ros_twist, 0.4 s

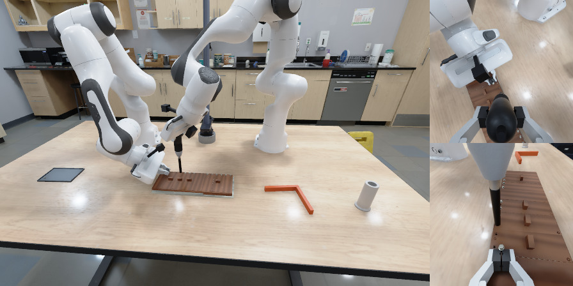R 368 -127 35, -8 86 -50, 100 9 0, 2. L 358 -66 198, -22 -49 -84, -91 42 0, 33. Camera 1050 144 532, -88 -8 -46, -9 100 -1

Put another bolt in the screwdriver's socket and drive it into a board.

right_twist: {linear: {x: 0.000, y: 0.000, z: 0.000}, angular: {x: 0.00, y: 0.00, z: 0.00}}
right_gripper: {position: 0.000}
left_twist: {linear: {x: 0.000, y: 0.000, z: 0.000}, angular: {x: 0.00, y: 0.00, z: 0.00}}
left_gripper: {position: 0.001}
